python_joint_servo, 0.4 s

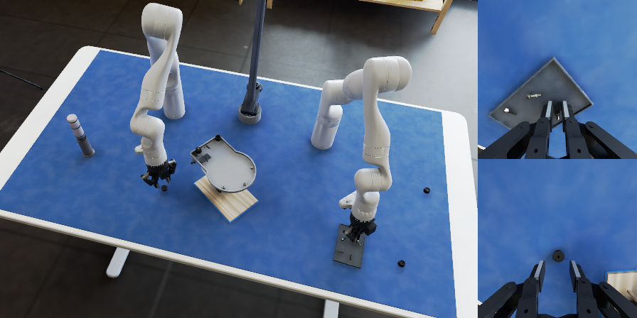R joints 30 35 23 114 -23 35 58, 456 -234 63, 0 0 -100, -76 65 0, 38. L joints -18 39 3 112 5 21 149, 481 498 29, 10 10 -99, -72 69 0, 14. Camera 1166 220 1309, -57 -13 -81, -24 97 2
right.servo_j([0.515, 0.611, 0.396, 1.987, -0.397, 0.616, 1.015])
right.gripper.move(0.038)
left.servo_j([-0.307, 0.685, 0.046, 1.962, 0.094, 0.374, 2.592])
left.gripper.move(0.014)

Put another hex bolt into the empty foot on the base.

left.servo_j([-0.307, 0.688, 0.045, 1.963, 0.094, 0.370, 2.592])
left.gripper.move(0.004)
